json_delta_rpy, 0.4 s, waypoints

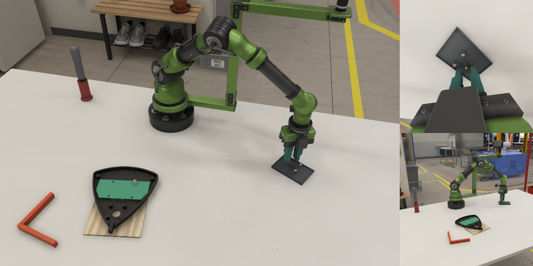R 133 449 32, 0 -1 -100, 42 -91 1, 22. Camera 1006 356 878, -72 -18 -67, -24 97 0

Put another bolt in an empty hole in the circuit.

{"arm": {"position": {"x": 1.6, "y": -0.8, "z": -12.1}, "rotation": {"roll": 0.6, "pitch": -0.4, "yaw": 0.0}}}
